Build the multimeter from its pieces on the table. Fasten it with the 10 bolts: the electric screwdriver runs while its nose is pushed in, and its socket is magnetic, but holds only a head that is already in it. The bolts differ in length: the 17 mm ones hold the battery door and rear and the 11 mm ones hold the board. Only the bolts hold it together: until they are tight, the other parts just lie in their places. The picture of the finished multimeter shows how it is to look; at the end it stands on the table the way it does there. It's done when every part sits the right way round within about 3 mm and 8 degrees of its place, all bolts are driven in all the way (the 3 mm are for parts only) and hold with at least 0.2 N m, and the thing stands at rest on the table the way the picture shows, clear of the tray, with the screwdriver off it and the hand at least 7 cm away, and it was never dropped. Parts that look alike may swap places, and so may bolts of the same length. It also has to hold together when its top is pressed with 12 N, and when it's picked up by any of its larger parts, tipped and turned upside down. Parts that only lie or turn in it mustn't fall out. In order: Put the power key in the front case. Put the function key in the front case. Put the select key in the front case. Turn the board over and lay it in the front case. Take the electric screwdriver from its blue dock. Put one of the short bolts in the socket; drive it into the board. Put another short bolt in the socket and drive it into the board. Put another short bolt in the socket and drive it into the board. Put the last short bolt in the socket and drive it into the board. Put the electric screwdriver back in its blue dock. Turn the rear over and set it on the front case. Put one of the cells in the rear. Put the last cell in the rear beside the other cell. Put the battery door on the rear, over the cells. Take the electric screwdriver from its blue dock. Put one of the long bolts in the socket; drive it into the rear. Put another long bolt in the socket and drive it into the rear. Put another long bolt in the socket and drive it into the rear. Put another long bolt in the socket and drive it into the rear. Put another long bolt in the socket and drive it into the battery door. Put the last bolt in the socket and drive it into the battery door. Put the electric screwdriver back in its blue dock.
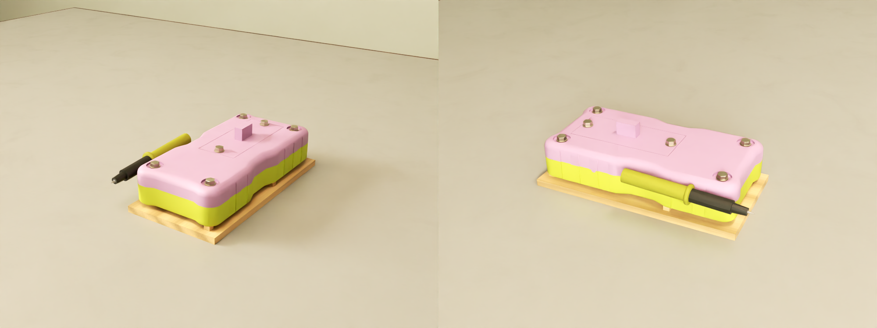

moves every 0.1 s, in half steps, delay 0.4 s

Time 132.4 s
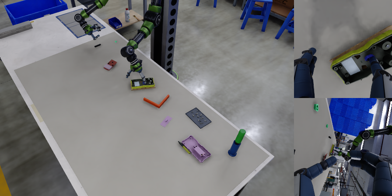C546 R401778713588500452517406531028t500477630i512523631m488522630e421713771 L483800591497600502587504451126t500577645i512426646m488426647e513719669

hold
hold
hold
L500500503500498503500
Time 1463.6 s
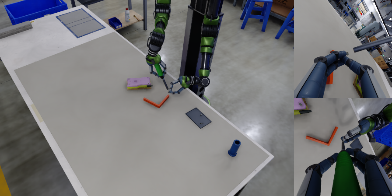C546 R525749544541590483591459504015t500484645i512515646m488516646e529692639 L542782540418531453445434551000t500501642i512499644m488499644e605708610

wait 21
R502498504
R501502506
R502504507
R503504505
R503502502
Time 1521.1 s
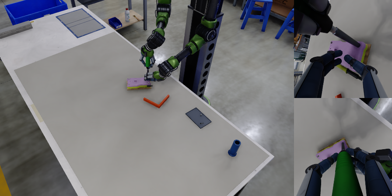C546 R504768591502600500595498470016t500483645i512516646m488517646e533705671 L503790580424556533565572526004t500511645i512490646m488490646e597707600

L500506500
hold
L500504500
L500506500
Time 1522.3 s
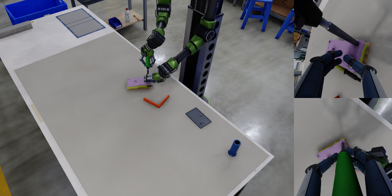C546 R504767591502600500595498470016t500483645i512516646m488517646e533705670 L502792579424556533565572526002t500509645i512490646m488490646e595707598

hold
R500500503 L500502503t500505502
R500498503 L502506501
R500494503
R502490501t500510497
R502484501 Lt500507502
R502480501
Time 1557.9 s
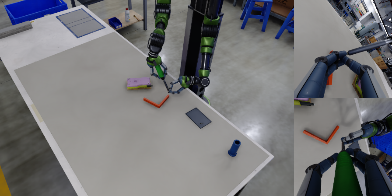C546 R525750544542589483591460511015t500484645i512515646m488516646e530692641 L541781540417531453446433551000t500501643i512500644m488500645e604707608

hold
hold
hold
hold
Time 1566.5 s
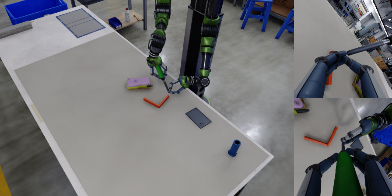C546 R526751544541590483591459504015t500483645i512515646m488516646e530691640 L541781540417531453446433551000t500502643i512500645m488497646e604707608

L508516499
R500496503 L506512499i500499501m500501500
R500496503500498500500 Lt500501500m500501500
hold
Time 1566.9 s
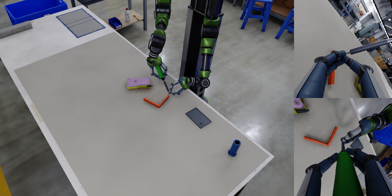C546 R526751544541590483591459504015t500484645i512515646m488516646e530691640 L543784539417530453446433551000t500503645i512498645m488497646e604707604

Li500499500m500501500
hold
hold
Li500501500m500501499
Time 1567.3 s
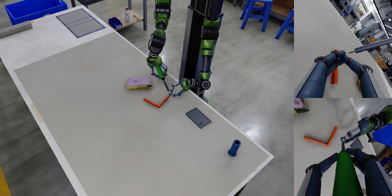C546 R526751544541590483591459505015t500484645i512515646m488516646e530691640 L543786539417531453446433551000t500503645i512498646m488496647e604707601

Li500501500
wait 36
R499494504
R496490505
R486484512502502501500 L496498505498502499500
R474482520502506504500 L491498508500504497500
R453486537505512509500 L471496521499508492500t500501500i500498500m500499500
R431492553510520513500 L447496535498514486500t500505500i500495500m500496500
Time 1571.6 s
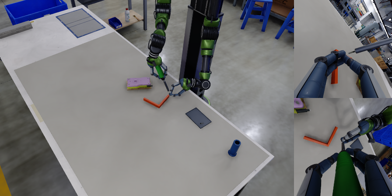C546 R525751544541590483591459505015t500484645i512515646m488516646e530691640 L543786539417531453446433551000t500503645i512498646m488497646e604707601

R411502568513526515500 L417498554496522479500t500507501i500493500m500494500
R402508573514528518500 L400500566497528475500t500507501
R398514578515528520500 L390500572497532472500
R398514575517528521500 L390498569497532472500
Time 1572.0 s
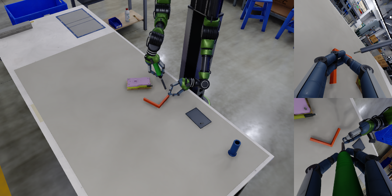C546 R518749548536592483593463498015t500484645i512515646m488516646e528693643 L539786541417534456445435553000t500504644i512496646m488496646e604707605

R396512574517530521500 L390500566495532471500m500499500
R395512573516530522500 L387502564495532471500
R394512574516530522500 L385500562497532472500
R394512574517530521500 L384498564497532472500
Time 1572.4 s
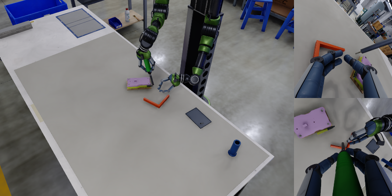C546 R501751561523596487594474479015t500484645i512515646m488517646e525696649 L521786553417547470446446564003t500511645i512491646m488491646e607707609

R405518566514526518500 L385498565497532472500
R424528555512522514500 L388500565497530472500
R454532535507514511500 L410500554497526478500
R478528521 L436498539498520483500
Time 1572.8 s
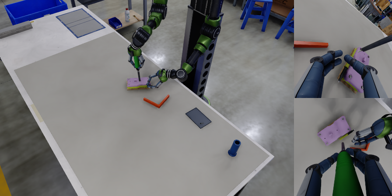C546 R482754574509599493591489460015t500484645i512515646m488517646e522697652 L502787564422560483450456575004t500511645i512491646m488490646e604707605

R495516509502502504500 L467498523
R502506504
hold
hold
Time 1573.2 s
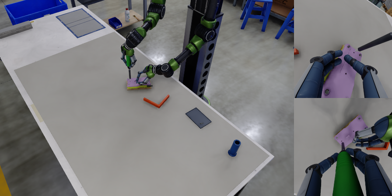C546 R471759581502600498587497451015t500484645i512515646m488517646e520697653 L485788573430571493457465583004t500511645i512491646m488490646e594706599

hold
hold
hold
hold
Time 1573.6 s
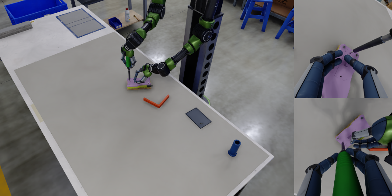C546 R471760582501600498587498451015t500484645i512515646m488517646e520697653 L483787575431572495458466584004t500511645i512491646m488490646e593706598

hold
hold
hold
hold
hold
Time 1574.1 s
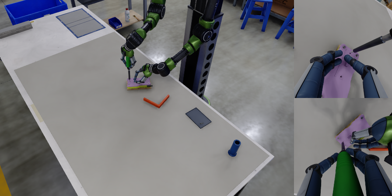C546 R471760582501600498587498451015t500484645i512515646m488517646e520697653 L483788575431572495458466584004t500511645i512491646m488490646e593706598

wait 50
R502498501
R505500504
R506504505
R506506505
R504504501t500521490
R502502501
Ri500486494
Rm500479491
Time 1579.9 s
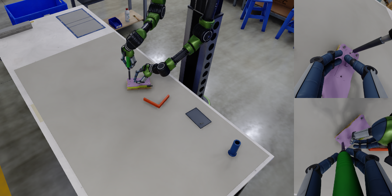C546 R472761582501600498587498451015t500484645i512515646m488517646e520697653 L483788575431572495458466584004t500511645i512491646m488490646e593706598

Rt500522490
R502496501
hold
hold
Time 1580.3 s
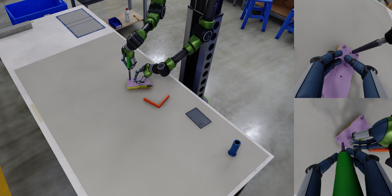C546 R472762582501600498587498451015t500484645i512515646m488517646e520697653 L483788575431572495458466584004t500511645i512491646m488490646e593706598

hold
R502498501
Rt500521490
R500498503
hold
Rt500522490
R502498501
R500498500
hold
R503498500
Rt500521490
hold
R502498504
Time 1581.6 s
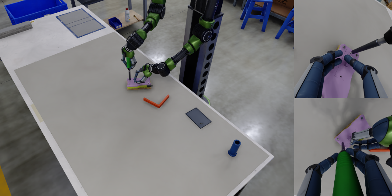C546 R472762582501600498587498451015t500484645i512515646m488517646e520697653 L483788575431572495458466584004t500511645i512491646m488490646e593706598

R503498505
R502500504t500522490
R502500504
R499500504
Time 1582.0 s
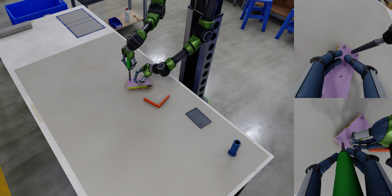C546 R472762581501600498587498451015t500484645i512515646m488517646e520697653 L483788575431572495458466584004t500511645i512491646m488490646e593706598

hold
Rt500521490
R499498502
R499500502
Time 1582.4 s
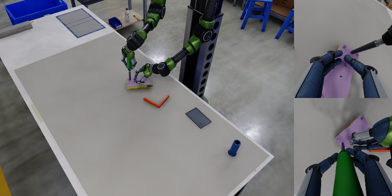C546 R472763582501600498587498451015t500484645i512515646m488517646e520697653 L483788575431572495458466584004t500511645i512491646m488490646e593706598

hold
R500500500
R503498500
hold
hold
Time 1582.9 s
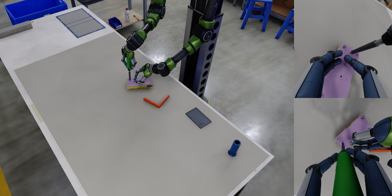C546 R472763582501600498587498451015t500484645i512515646m488517646e520697653 L483788575431572495458466584004t500511645i512491646m488490646e593706598

Rt500522490
hold
hold
Rt500521490
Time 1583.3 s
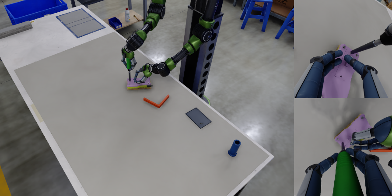C546 R472764582501600498587498451015t500484645i512515646m488517646e520697653 L483788575431572495458466584004t500511645i512491646m488490646e593706598

hold
R502498501
R500500503
R500502503
R502504501
R502504501
R502502501
R500496503
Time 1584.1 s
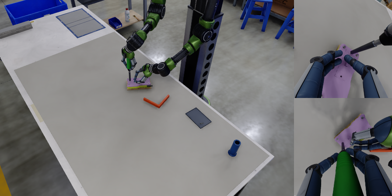C546 R472764582501600498587498451015t500484645i512515646m488517646e520697653 L483788575431572495458466584004t500511645i512491646m488490646e593706598

hold
Rt500522490
hold
hold
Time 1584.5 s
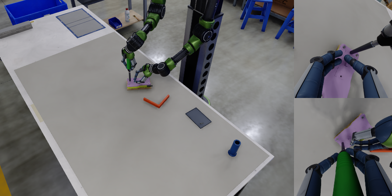C546 R472765582501600498587498451015t500484645i512515646m488517646e520697653 L483788575431572495458466584004t500511645i512491646m488490646e593706598

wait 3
R502504501t500521490
R502512501
R500518503
R502520504t500522490
R502514504i500485494m500478490
R502510504t500523489
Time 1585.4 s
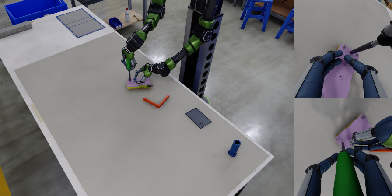C546 R472765581501600498587498451015t500484645i512515646m488517646e520697652 L483787575431572495458466584004t500511645i512491646m488490646e593706598

hold
hold
R502510504m500477490
hold
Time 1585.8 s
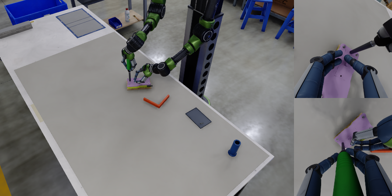C546 R472766581501600498587498451015t500484645i512515646m488517646e520697652 L483787575430572495458466584004t500511645i512491646m488490646e592706598

R502510504
R502512504
hold
hold
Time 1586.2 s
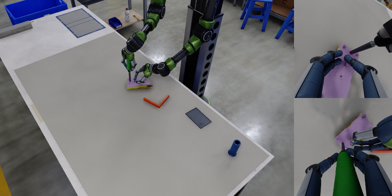C546 R472766581501600498587498451015t500484645i512515646m488517646e520697652 L483787575430572495458466584004t500511645i512491646m488490646e592706598

hold
hold
hold
hold
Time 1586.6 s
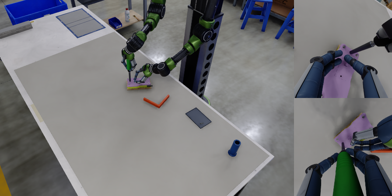C546 R472766581501600498587498451015t500484645i512515646m488517646e519697652 L483787575430572495458466584004t500511645i512491646m488490646e592706598

hold
R502512504
hold
hold
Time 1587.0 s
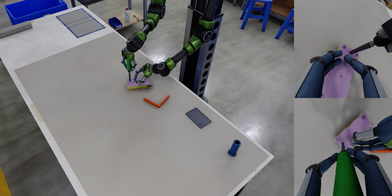C546 R472766581501600498587498451015t500484645i512515646m488517646e519697652 L483787575430572495458466584004t500511645i512491646m488490646e592706598

hold
hold
hold
hold
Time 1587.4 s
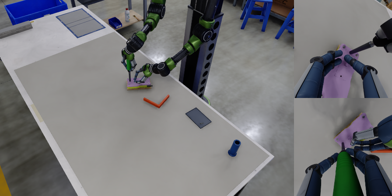C546 R472766581501600498587498451015t500484645i512515646m488517646e519697652 L483787575430572495458466584004t500511645i512491646m488490646e592706598

hold
R502512504
hold
Rm500477489
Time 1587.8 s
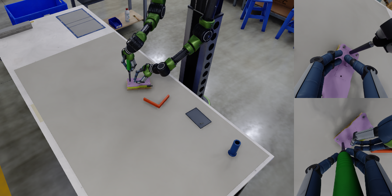C546 R472767581501600498587498451015t500484645i512515646m488517646e519697652 L483787575431572495458466584004t500511645i512491646m488490646e592706598

hold
hold
hold
Ri500484494
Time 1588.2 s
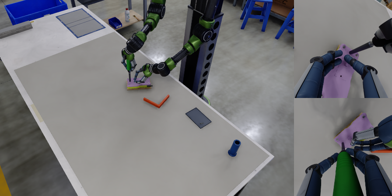C546 R472767581501600498587498451015t500484645i512515646m488517646e519697652 L483787575430572495458466584004t500511645i512491646m488490646e592706598

hold
R503510505
hold
R502512504
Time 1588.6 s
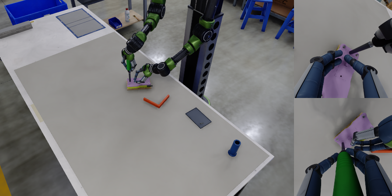C546 R472767581501600498587498451015t500484645i512515646m488517646e519697652 L483787575431572495458466584004t500511645i512491646m488490646e592706598

hold
R502510504
hold
hold
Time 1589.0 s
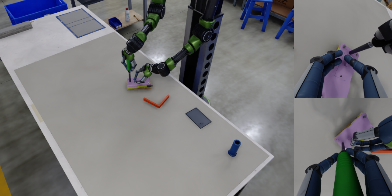C546 R472767581501600498587498451015t500484645i512515646m488517646e519697652 L483787575430572495458466584004t500511645i512491646m488490646e593706598

R502512504
hold
hold
hold
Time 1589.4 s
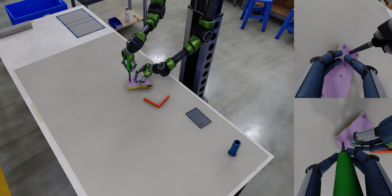C546 R472767581501600498587498451015t500484645i512515646m488517646e519697652 L483787575431572495458466584004t500511645i512491646m488490646e592706598

hold
Rm500476489
hold
hold
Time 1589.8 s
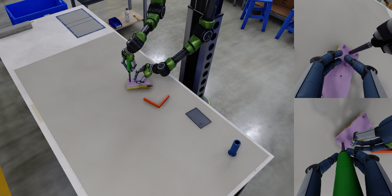C546 R472767581501600498587498451015t500484645i512515646m488517646e519697652 L483787575430572495458466584004t500511645i512491646m488490646e592706598

hold
hold
hold
hold
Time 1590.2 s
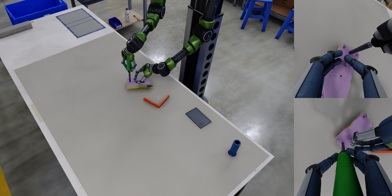C546 R472767581501600498587498451015t500484645i512515646m488517646e519697652 L483787575430572495458466584004t500511645i512491646m488490646e592706598

hold
hold
hold
hold
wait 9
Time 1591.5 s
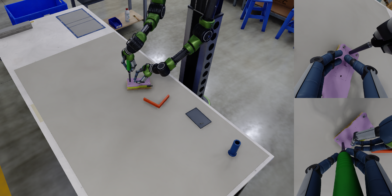C546 R472767581501600498587498451015t500484645i512515646m488517646e519697652 L483787575430572495458466584004t500511645i512491646m488490646e592706598

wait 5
R503510505t500520491i500487495m500479491
R503506505t500517493i500489496m500482492
R503504505t500514495i500491497m500483493
Rt500513496i500493498m500485494
Rt500512496
Rt500511496i500494498m500486495
hold
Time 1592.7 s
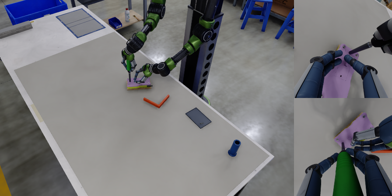C546 R472767581501600498587498451016t500483645i512515646m488517646e519697652 L483787575431572495458466584004t500511645i512491646m488490646e592706598

Ri500495498m500487495
Rt500510496
Rt500510497
L503504500
Ri500495499 L504506501
L507508501
Rm500488496 L506508499500498500500
L504508501
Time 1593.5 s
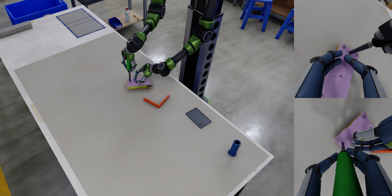C546 R472767581501600498587498451016t500483645i512516646m488517646e520697652 L483788575431572495458466584004t500511645i512491646m488490646e593706598

L502508501
L500508503
L499506502
L499506502
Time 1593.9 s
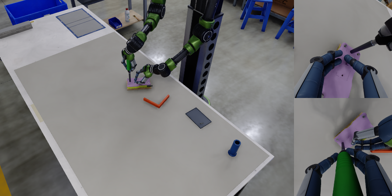C546 R472767581501600498587498451017t500483645i512516646m488517646e520697652 L484789574431572494457466584004t500511645i512491646m488490646e592706598

L499504502
L502506501
L502504501
L502504501
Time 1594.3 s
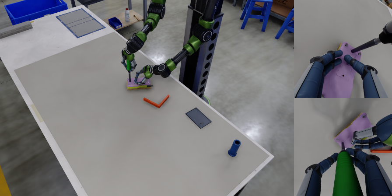C546 R472767581501600498587498451017t500483645i512516646m488517646e520697652 L484791575431572494457466584004t500511645i512491646m488490646e591706597

L502506501m500499501
L502506501m500498501
R502498501500500500500 L502498501
Lm500496502
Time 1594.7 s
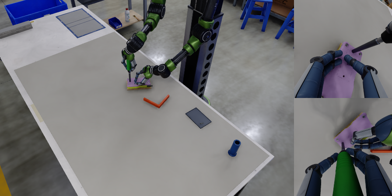C546 R472767581501600498587498451017t500483645i512516646m488517646e520697652 L484791574430572494457466584003t500511645i512491646m488491646e591706597

L500498503
R500502503t500510497 Lm500496502
Lm500496502
hold
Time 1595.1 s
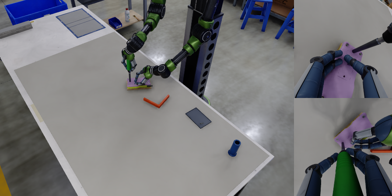C546 R472766581501600498587498451017t500483646i512516646m488517646e520697652 L484791574431572494457466584003t500511645i512491646m488492646e591706597

Lm500495502
L502502501
R500500503 L502504501
R502496504 L503506502
R502492504 Lm500494502
R502486504
R502480501 Lm500493503
R500476500 Lm500492503
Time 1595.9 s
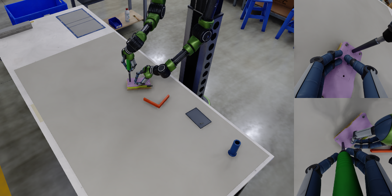C546 R471766581501600498587498451017t500483646i512516646m488517646e520697652 L484791574430572494457466584003t500511645i512491646m488492646e591706597

R502478501 L502502504
R500478500 L502500504m500491503
R502476501 L503494502
R502476501 L503488502m500492503
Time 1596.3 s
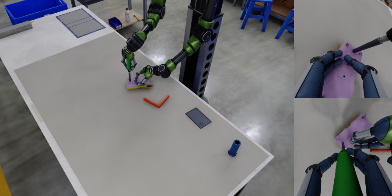C546 R472764581501600498587498451017t500483646i512516647m488517646e520697653 L484791574430572494457466584003t500511645i512491646m488492646e591706597

R502480501 L504478501m500492503
L503474502m500495502
Lm500502499
Lm500506498
